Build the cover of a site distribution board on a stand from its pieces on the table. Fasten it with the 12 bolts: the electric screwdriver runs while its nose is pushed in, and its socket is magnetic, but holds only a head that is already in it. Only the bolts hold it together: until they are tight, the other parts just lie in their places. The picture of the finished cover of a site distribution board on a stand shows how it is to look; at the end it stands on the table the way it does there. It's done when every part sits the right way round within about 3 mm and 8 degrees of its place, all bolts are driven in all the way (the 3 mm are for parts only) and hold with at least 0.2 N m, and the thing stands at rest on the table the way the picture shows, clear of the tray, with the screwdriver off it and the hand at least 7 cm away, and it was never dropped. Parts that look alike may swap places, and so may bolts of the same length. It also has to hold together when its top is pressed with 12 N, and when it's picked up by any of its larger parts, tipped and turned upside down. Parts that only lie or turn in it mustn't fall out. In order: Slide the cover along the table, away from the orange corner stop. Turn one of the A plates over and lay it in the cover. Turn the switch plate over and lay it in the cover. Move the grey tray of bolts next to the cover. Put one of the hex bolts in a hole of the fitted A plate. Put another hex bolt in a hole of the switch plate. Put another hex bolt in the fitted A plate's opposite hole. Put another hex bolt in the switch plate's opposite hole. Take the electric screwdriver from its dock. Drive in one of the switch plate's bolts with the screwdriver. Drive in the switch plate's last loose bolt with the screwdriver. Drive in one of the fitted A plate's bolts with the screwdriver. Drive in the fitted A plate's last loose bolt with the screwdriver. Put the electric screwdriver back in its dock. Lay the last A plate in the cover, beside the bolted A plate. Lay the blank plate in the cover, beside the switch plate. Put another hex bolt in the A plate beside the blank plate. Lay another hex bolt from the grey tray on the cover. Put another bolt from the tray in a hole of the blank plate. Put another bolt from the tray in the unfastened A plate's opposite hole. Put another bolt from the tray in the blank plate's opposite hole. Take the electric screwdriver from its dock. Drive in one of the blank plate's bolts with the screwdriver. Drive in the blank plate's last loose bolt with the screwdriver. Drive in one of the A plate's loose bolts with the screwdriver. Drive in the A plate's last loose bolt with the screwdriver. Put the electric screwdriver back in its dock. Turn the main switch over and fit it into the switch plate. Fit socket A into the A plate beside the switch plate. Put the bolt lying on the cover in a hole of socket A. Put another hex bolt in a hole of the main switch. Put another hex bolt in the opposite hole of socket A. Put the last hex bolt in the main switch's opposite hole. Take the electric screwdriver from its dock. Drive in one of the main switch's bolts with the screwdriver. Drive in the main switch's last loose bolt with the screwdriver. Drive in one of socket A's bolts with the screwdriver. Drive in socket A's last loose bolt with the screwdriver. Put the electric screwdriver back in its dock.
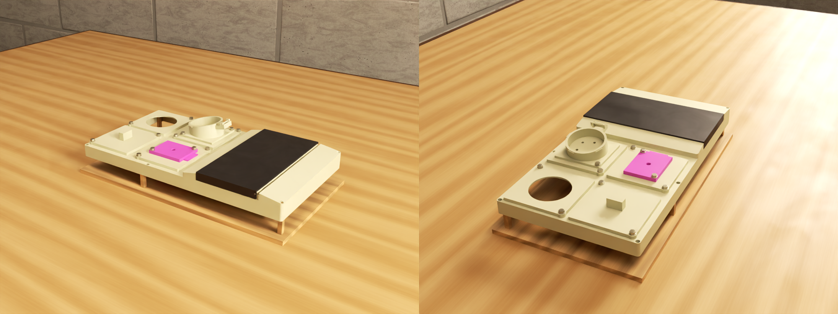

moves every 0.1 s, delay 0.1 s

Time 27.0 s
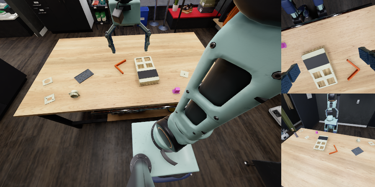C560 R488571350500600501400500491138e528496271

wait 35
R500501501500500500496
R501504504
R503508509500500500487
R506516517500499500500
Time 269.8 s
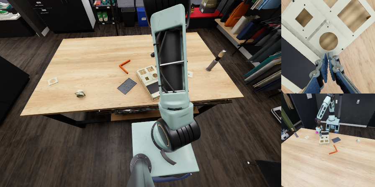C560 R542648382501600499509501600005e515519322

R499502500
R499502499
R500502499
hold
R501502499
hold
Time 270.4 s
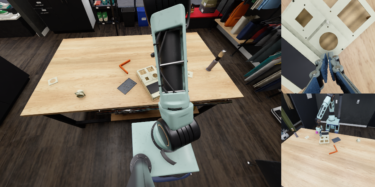C560 R542648382501600500509500600005e515519321

R501502500
hold
R501501501
R500501500
hold
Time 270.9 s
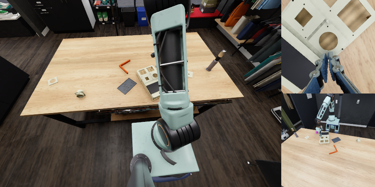C560 R542648382501600499509501600005e515519322

R499501500
R499501499
R500502499
R500502500
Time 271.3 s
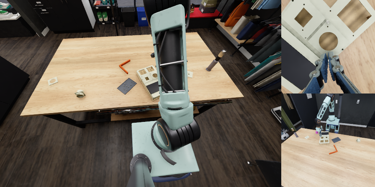C560 R542649382501600499509501600005e515519322

R500502500
R500502500
hold
R500502500
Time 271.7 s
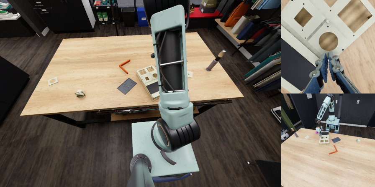C560 R542649382501600499509501600005e515519322

hold
hold
hold
hold
Re509498500
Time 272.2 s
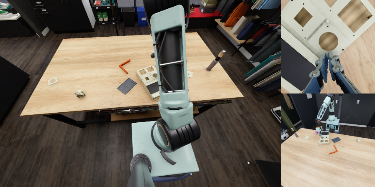C560 R542650382501600499509501600005e515519322

hold
hold
hold
hold
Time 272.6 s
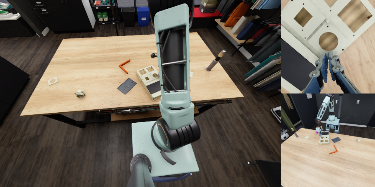C560 R542649382501600499509501600005e517519322

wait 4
R500502500500500500514
R500502500500500500505
hold
hold
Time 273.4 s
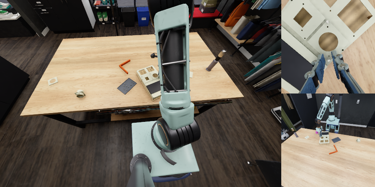C560 R542650382501600499509500600021e517519322

hold
hold
R500497500500500500508
R500492500
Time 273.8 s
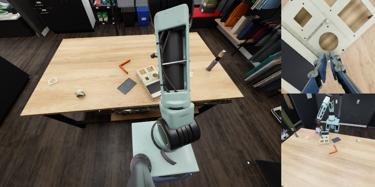C560 R542650382501600499509501600011e517519322

R500488500500500500515
R501488500
R500491500
hold
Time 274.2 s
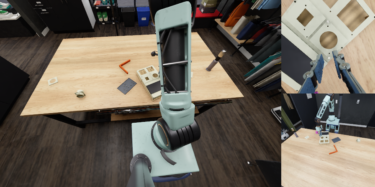C560 R542645381501600499509501600026e517517320

hold
hold
R500500500
hold
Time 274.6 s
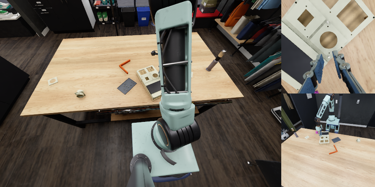C560 R542645381501600499509501600026e517516319

hold
hold
hold
hold
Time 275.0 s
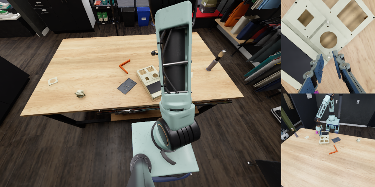C560 R542645381501600499509501600026e517516319

hold
hold
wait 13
R500498500500499500500
R498496500500497500500
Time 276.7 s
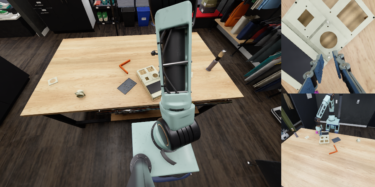C560 R542645381501600499509501600026e517516319

R493495501500490500500
R488495501500481500504
R482497501500473500500
R478499501500467500500
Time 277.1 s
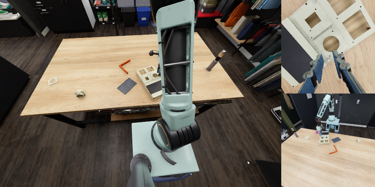C560 R538642382501600500488501599031e517515318

R476500502500464500500
R476498502500463500500
R477498501500465500500
R477499500500464500500
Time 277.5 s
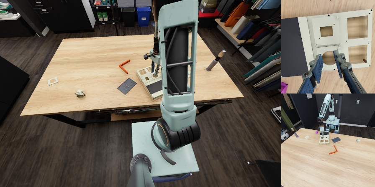C560 R527642383501600500439501579030e518514316

R477499499500463500500
R477499499500464501500
R476500498500464501500
R476500498500464500500
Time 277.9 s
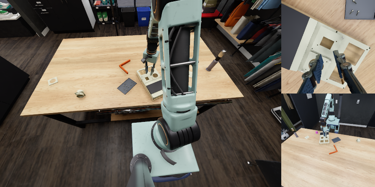C560 R517642382500600501406500534030e518513315

R476500497500464500500
R476500497499464500504
R478500497500465500500
R478500497500464500500
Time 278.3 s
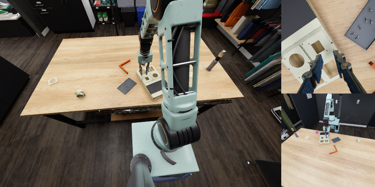C560 R506642381500600500402501479033e518513315

R478500496500464500497
R477501495500463500500
R478504495500465500500
R477507495499465501500
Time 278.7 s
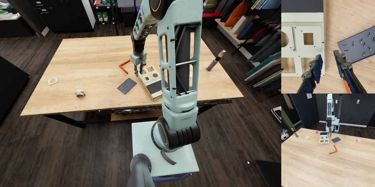C560 R497642379500600501423501436032e518513316

R476510494499463501500
R477512492500463500500
R478516491501465500500
R479520492500467500500
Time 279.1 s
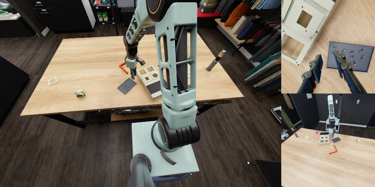C560 R486647375500600500475500403031e518516319

R484521493500473500500
R488520495500482501500
R494515497500490501500
R498510500
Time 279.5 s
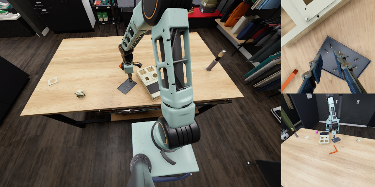C560 R480655372499600500511500401031e516521324

hold
R500501500
hold
hold
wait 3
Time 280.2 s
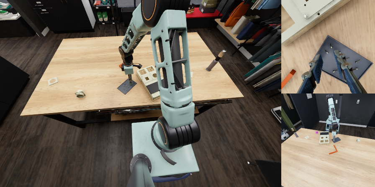C560 R479657373499600500512500401031e515522325

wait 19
R500501500500499500490
R500503500500497500500
R500504500500496500482
R501504500500496500500
R500499500500501500500
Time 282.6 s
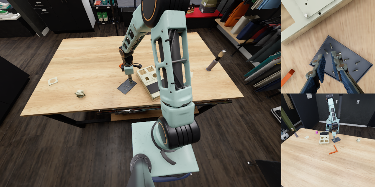C560 R479658373499600500514500401018e515523326

R499498500500502500500
hold
hold
hold
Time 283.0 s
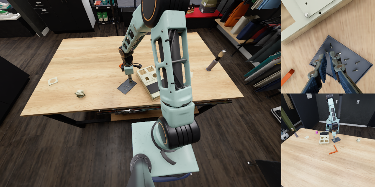C560 R479658373499600500515500401012e515522326

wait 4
R501499500500500500505
R501496500
R500492500500500500515
R499490499
R500490500500500500510
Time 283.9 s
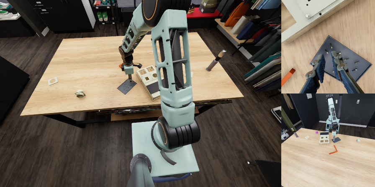C560 R480657373499600500515500401019e516522325

R500492500
R500494500
hold
R500499500
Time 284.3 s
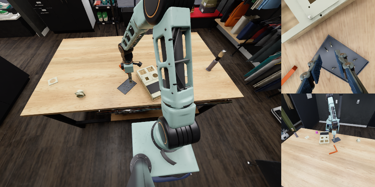C560 R480653372499600500515500401036e517520323

hold
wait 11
R499499500
R498497499500500500503
R495496497500501500503
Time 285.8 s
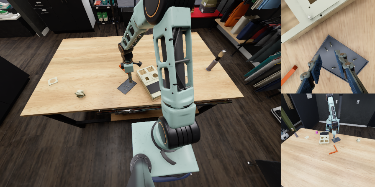C560 R480652372499600500515500401036e517520323

R490496493500501500495
R484498490500501500500
R478501487500502500495
R475505486
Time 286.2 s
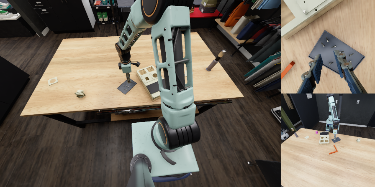C560 R475651370499600500514500401034e515519321

R476507486500501500500
R481510489500501500500
R487512493500501500500
R493511498
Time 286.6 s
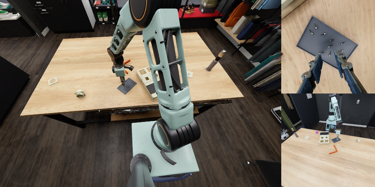C560 R466653364499600500512500401032e508520321

R498508499
R501504500
hold
hold
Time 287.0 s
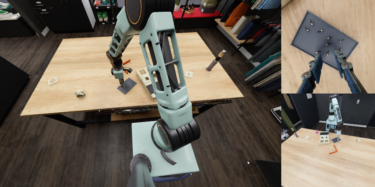C560 R464658363500600500511500401033e506522322

hold
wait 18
R500500500500501500490
R499502499
R499503499500500500480
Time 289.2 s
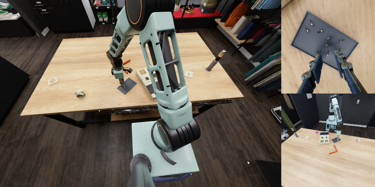C560 R464658363499600500510500401027e506522322

R499504499
R499504500
R500504500
R500503500
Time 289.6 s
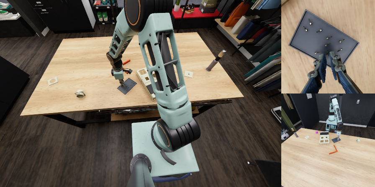C560 R463659363499600500510500401012e505523322

R500503500
R500503500
R500503500
R500503500
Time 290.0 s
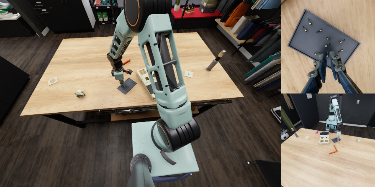C560 R463661363499600500510500401012e505524323

R500503500
R500503500
R500500500
hold
hold
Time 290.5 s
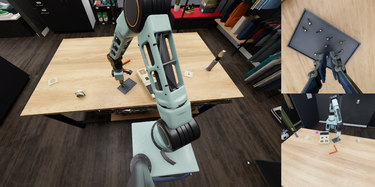C560 R463661363499600500510500401012e505524323

hold
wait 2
R500500500500500500495
hold
R500500499
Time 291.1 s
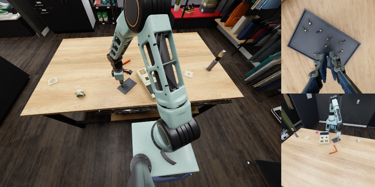C560 R463661363499600500510500401007e505524323

hold
hold
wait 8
R500498500
R500495500
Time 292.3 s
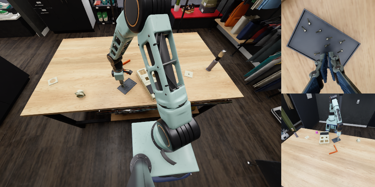C560 R463661363499600500510500401006e505524323

R503487499500499500500
R507478498500498500500
R513471497500498500500
R519466495499497500500
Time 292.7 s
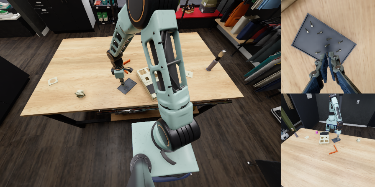C560 R465656362499600500512500401006e507520321

R523467495499495500500
R526470495500494500500
R530478495500494500500
R536485494499493499500
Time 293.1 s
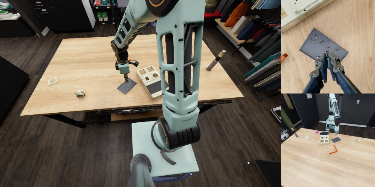C560 R474641360499600500519501402006e517511312

R540493494499492499500
R542497493499491500500
R542500492500491500500
R541501493500492500500
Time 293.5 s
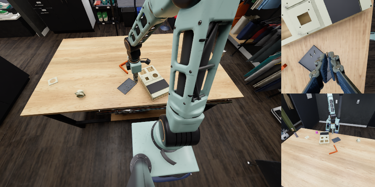C560 R494637357499600500532500405006e526506305

R540506493500492499500
R539513493500493499500
R535516493499493499500
R532516493499493499500
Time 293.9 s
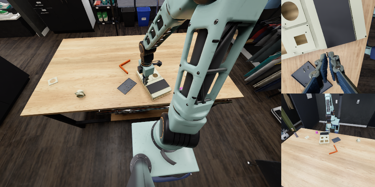C560 R511641354499600500543500410006e533504301

R525513495500495500500
R517510496500497500500
R510507498500498499500
R504504500
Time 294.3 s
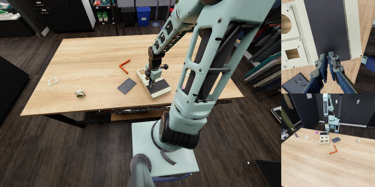C560 R521646352499600499549500413006e538505303

hold
R500500500
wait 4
R500501500
R500503500
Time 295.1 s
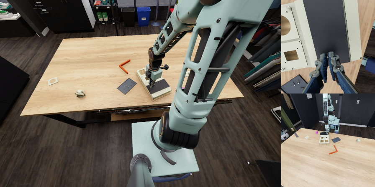C560 R521647352500600499549499413006e538505304

R500503500
R500503500
R500503500
R500503500
